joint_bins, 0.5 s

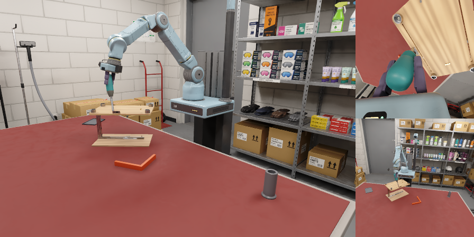R joints 11 36 16 87 -30 53 -120, 667 -8 321, 23 -2 -97, -87 -45 -20, 34. Torso joints 589. Base. Camera 1227 1086 450, -66 -70 -26, -73 68 1

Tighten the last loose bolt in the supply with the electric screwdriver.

127 129 128 129 128 126 129 0 128 128 128 128
